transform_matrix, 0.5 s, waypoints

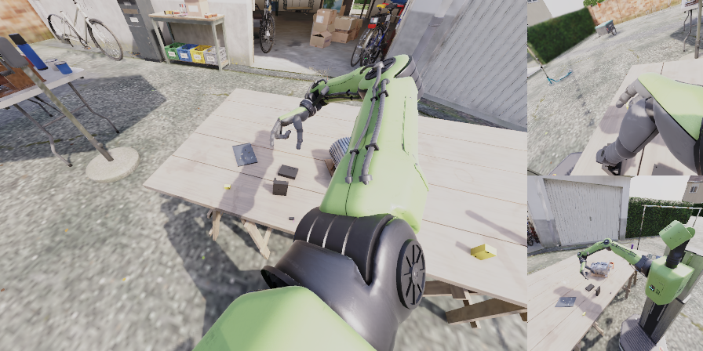R 361 -456 207, -43 67 -61, 85 53 -2, 51, tips 15 2 124, 15 92 125, 6 44 75, -10 40 67. Base. Head -48 50. Camera 102 -58 599, 43 -48 -77, -74 -67 0
matrix: -0.308 0.850 -0.427 0.361 0.527 0.526 0.667 -0.456 0.792 -0.019 -0.610 0.207; gripper: 0.051; thumb: 0.015 0.002 0.124; index: 0.015 0.092 0.125; middle: 0.006 0.044 0.075; ring: -0.010 0.040 0.067
base: 0.000 0.000 0.000
head: -0.838 0.871

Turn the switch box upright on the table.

matrix: -0.309 0.847 -0.432 0.363 0.521 0.531 0.668 -0.457 0.795 -0.019 -0.606 0.104; gripper: 0.050; middle: 0.006 0.044 0.074
head: -0.836 0.872
